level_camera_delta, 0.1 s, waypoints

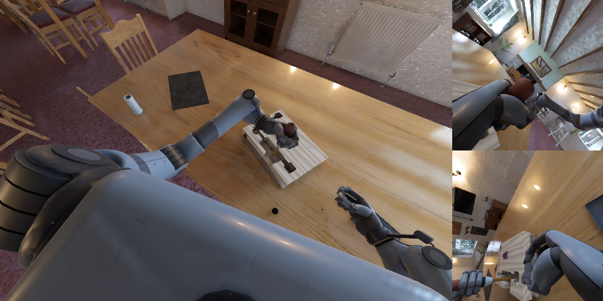R 378 528 122, -75 -1 67, 55 57 62, 0, tips 18 39 107, 24 50 109, 6 43 72, -13 41 64. L 209 438 233, 7 -3 -100, -100 2 -7, 0, tips 38 -58 105, 24 -36 71, 6 -35 71, -12 -31 66. Base. Head 21 62. Camera 648, 0 88 47, 100 0 0

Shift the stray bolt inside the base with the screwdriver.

R500499500500500500500t500500500i500500500m500500499r500500500 L502499501501500501500t499494497i501492484m501493486r499490489 B500500501
